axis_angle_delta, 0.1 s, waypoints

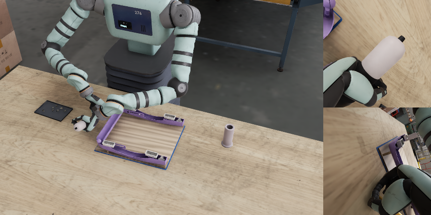R 396 -49 -1, 31 4 -95, -15 99 -1, 0, tips 16 35 89, 17 42 90, 6 36 58. L 528 -85 64, 15 -99 -5, -40 -11 91, 0, tips 13 -31 102, 17 -37 103, 4 -35 101. Base. Camera 1477 688 1132, -71 -28 -64, -37 93 1

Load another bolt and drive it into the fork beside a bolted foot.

right position: 0.1 -0.1 -0.2; rotation: -0.23 0.47 0.85 0.6; gripper: 0.4; thumb: -0.2 -0.8 0.2; index: -0.1 0.9 0.3; middle: -0.1 0.0 0.4
left position: -0.1 -0.1 -0.1; rotation: 0.29 0.07 0.96 0.4; thumb: 0.7 -1.8 -0.7; index: -0.3 2.1 -1.4; middle: 0.0 0.0 0.0
base: 0.1 0.0 0.0
